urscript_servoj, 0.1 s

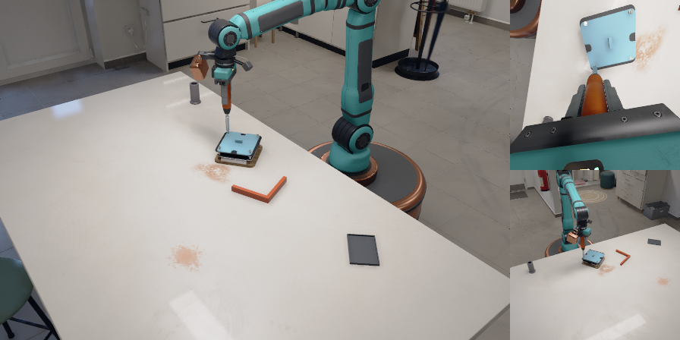R joints -13 0 101 0 79 42, 637 138 948, 0 0 -100, 48 88 0, 31. Base. Camera 948 1628 1691, -22 -79 -57, -96 27 0
servoj([-0.2352, -0.0047, 1.7677, -0.0009, 1.3733, 0.7342])
rq_move(182)
set_base([0.000, 0.000, 0.0000])

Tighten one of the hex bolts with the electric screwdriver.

servoj([-0.2345, -0.0051, 1.7724, -0.0006, 1.3681, 0.7335])
rq_move(254)
set_base([0.000, 0.000, -0.0001])
